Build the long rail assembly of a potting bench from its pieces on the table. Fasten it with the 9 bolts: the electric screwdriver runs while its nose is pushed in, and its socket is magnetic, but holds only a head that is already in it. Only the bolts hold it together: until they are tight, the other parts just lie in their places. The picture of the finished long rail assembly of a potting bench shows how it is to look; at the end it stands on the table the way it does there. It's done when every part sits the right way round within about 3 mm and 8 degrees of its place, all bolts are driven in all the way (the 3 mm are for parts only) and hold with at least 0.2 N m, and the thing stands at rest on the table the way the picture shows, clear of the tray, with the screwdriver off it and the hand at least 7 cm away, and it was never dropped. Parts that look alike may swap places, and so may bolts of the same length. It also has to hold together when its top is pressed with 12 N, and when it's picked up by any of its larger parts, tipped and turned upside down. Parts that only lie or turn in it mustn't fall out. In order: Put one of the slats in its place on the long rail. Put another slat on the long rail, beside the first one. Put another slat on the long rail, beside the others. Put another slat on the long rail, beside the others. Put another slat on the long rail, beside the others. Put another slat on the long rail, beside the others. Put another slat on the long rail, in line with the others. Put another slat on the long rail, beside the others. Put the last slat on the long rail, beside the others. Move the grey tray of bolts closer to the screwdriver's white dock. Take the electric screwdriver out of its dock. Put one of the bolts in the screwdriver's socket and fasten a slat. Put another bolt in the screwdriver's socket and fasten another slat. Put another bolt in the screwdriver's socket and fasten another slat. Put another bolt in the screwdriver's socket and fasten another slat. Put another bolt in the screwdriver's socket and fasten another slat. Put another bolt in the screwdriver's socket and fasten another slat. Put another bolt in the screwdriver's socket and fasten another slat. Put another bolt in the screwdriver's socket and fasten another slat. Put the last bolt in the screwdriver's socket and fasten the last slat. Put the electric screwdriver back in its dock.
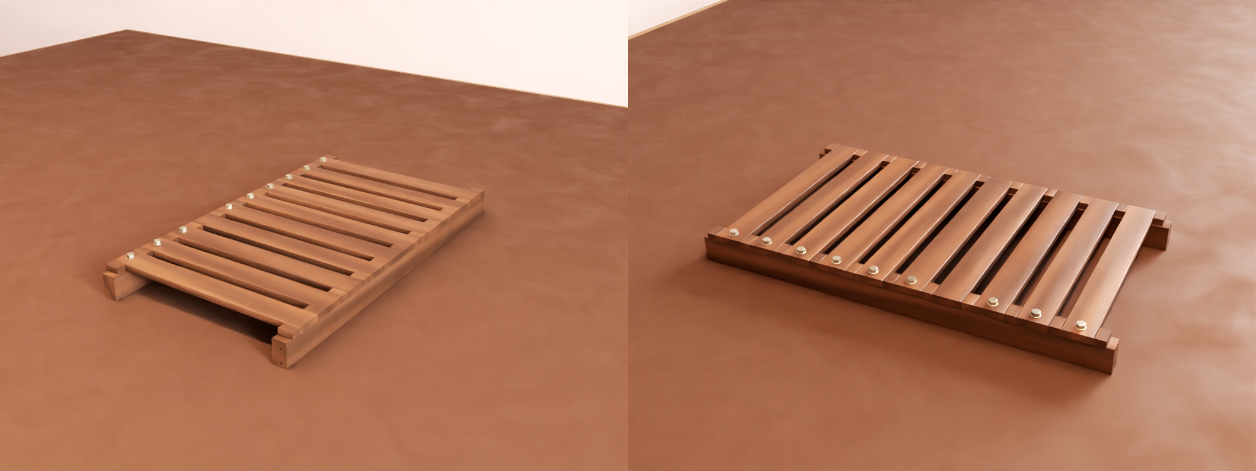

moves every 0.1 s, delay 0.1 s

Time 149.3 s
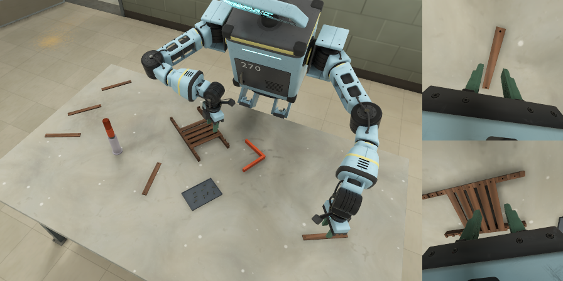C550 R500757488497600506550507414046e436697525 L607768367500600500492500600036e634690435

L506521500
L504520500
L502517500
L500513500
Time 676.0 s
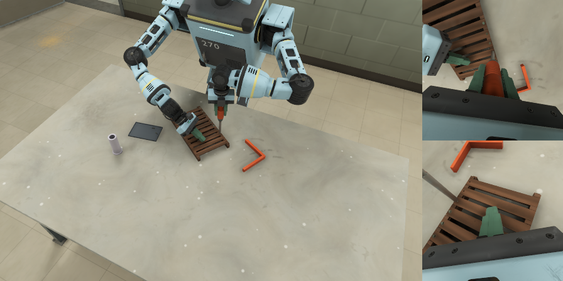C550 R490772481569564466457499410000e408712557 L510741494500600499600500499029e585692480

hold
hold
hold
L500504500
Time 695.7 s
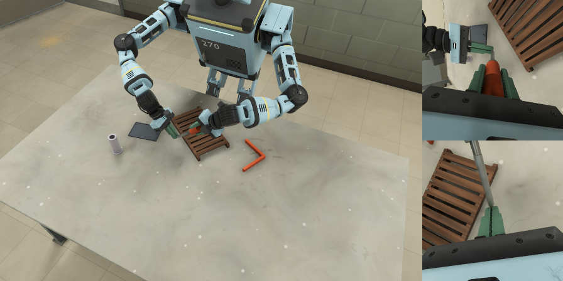C550 R458762477551582476457500410002e399696558 L481737465436571531564571469029e583709484

L500499503
L501500503
L502501502
L502501501
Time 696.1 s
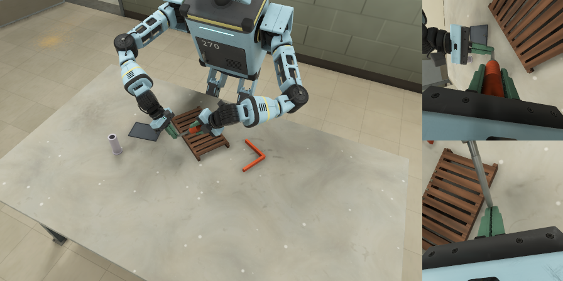C550 R458762477551582476457500410002e399696558 L481737466436571530563571469029e583709484

L500502500
L497502499
L495503500
L494503502
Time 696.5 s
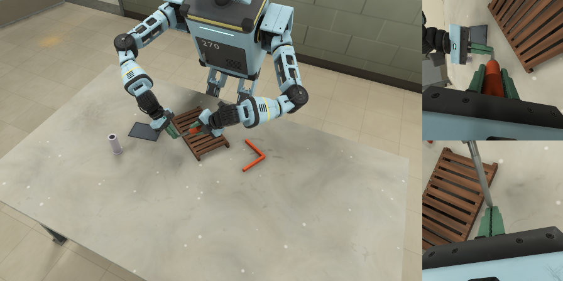C550 R458763477551583476457500410002e399696558 L481737466436571531564571469029e583709484

hold
hold
L500500501
L502498500
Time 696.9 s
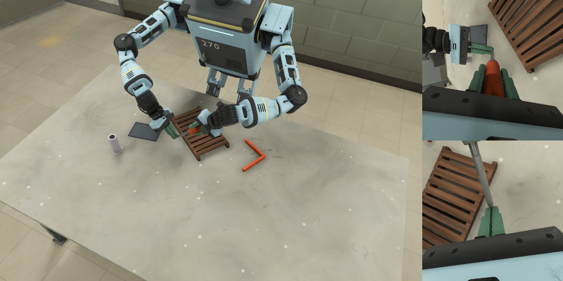C550 R458763477551583476457500410002e399696558 L480738466436571531564571469029e583709484

L502498500
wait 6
L500499500
hold
hold
L499501500
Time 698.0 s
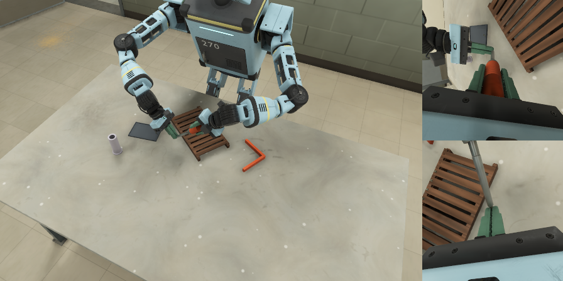C550 R458762477551582476457500410002e399696558 L481737465436571531563571469029e583709484

L499501501
L499501502
L500502503
L501502502
L500502500
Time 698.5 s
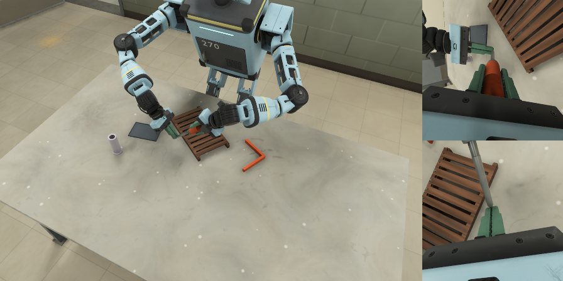C550 R458762477551583476457500410002e399696558 L481737466436570530563571469029e584709484

L499502499
L498501499
L497500499
L497499500
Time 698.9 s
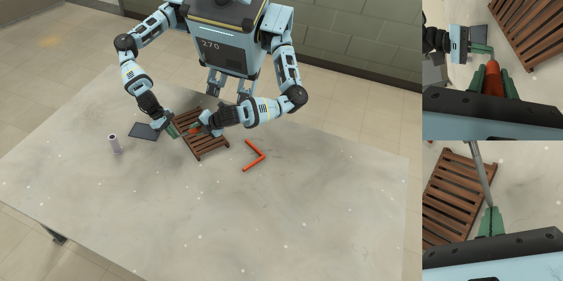C550 R458762477551583476457500410002e399696558 L481737465436570531563571469029e583709484

L497499501
L498499502
L499499503
L500500503
